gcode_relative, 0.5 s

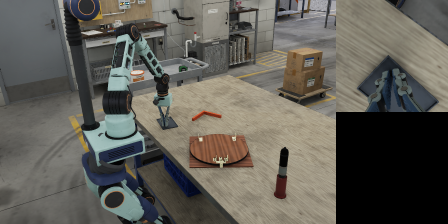R 380 291 788, 0 0 -100, -75 66 0, 6. Base. Camera -314 -1274 1635, 38 83 -41, 90 -44 -6

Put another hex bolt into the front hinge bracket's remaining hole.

G91 G1 X14.6 Y-40.2 Z46.5 A0.0 B0.4 C5.2 S0.4
